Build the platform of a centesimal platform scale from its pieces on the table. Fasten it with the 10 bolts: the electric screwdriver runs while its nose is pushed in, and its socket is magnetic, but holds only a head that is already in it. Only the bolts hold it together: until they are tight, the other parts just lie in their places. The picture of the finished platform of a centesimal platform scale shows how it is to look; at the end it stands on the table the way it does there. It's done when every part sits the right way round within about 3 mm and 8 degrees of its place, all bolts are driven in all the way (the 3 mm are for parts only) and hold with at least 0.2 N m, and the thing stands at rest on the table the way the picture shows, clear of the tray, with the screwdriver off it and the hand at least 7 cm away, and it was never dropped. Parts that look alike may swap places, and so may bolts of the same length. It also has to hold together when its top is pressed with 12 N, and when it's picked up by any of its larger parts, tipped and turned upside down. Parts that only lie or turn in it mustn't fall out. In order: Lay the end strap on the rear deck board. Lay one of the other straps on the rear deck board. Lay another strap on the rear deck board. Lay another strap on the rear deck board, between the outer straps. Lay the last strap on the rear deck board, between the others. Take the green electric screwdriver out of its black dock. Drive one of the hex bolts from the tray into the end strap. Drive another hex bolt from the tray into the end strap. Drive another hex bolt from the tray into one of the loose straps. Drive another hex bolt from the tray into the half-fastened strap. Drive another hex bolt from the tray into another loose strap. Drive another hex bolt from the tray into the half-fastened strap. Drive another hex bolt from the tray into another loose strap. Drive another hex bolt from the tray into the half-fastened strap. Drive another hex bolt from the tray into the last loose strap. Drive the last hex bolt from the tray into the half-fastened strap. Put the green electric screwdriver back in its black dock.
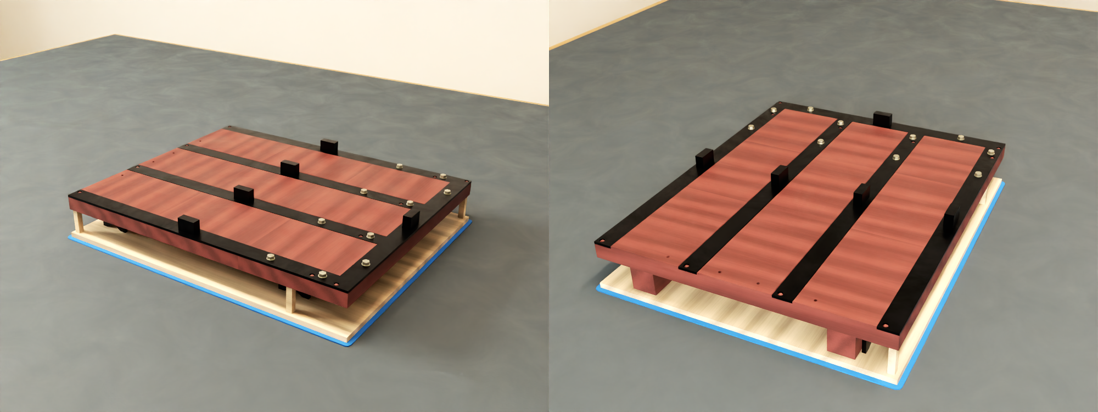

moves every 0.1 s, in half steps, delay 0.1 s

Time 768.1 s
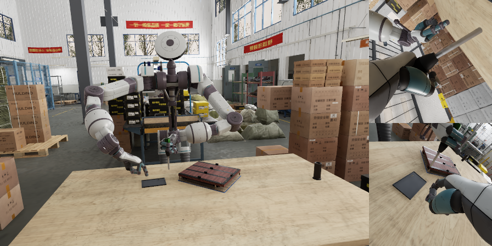C511 R423634547500600501592500539000t544595617i540636649m508550580e353525616 L478600571550495413587509549000t548423628i530450582m508450581e583581658

L412542527502528499500
L433550520502526499500i500492491e482508494
L461550510502520499500
L486546504502514501500
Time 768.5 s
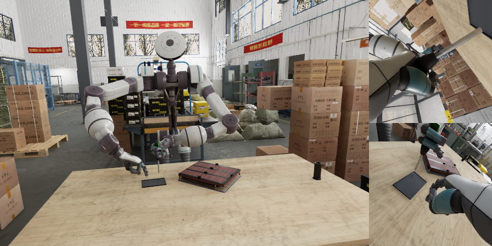C511 R423634547500600501592499539000t544595617i540636649m508550580e353525616 L460609576533495406594509532000t548423628i529450582m508450581e576584656

L498534501
L502522499i501492491
L500510500
hold
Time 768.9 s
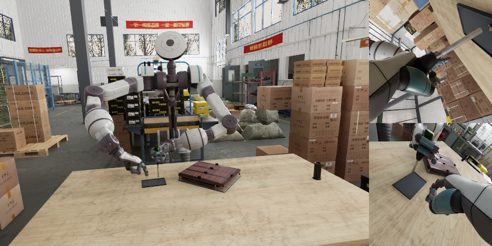C511 R423634547500600501592500539000t544595617i540636649m508550580e353525616 L459615576529495404595509528000t548423628i529450582m507450581e575585657

L502500499502500499500
L502500499
Li502492491
L500500500
hold
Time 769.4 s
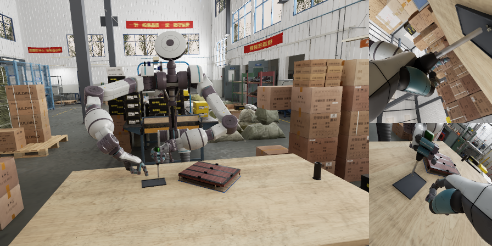C511 R423634547500600501592499539000t544595617i540636649m508550580e353525616 L459616576529495404596508528000t548423628i530450582m508450581e576585657

hold
hold
hold
hold
hold
hold
hold
hold
hold
hold
Li501492491
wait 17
L501502502
L500508506
L500512506e498500499
L499512504
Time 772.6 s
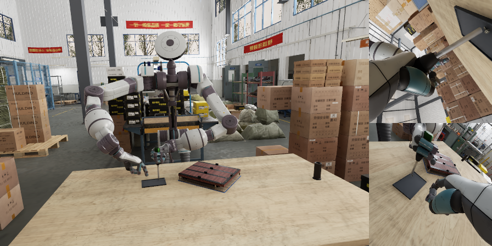C511 R423634547500600501592499539000t544595617i540636649m508550580e353525616 L459617577529495404596508528000t548423628i530450582m508450581e575586657

L499508498
L499508498
L501502496
L503500495
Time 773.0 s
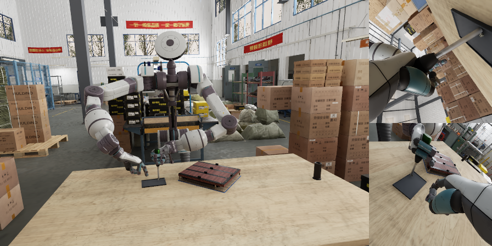C511 R423634547500600501592499539000t544595617i540636649m508550580e353525616 L459619576529495404596508528000t548423628i530450582m508450581e575586657

L503500495
L503500495
L502498493
hold
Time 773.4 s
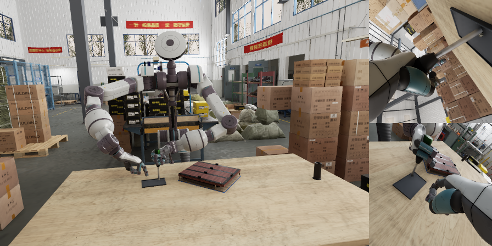C511 R423634547500600501592499539000t544595617i540636649m508550580e353525616 L459619575529495404596508528000t548423628i530450582m508450581e575586657

L501500496
L503500495i500491491
L503498495
L501496496
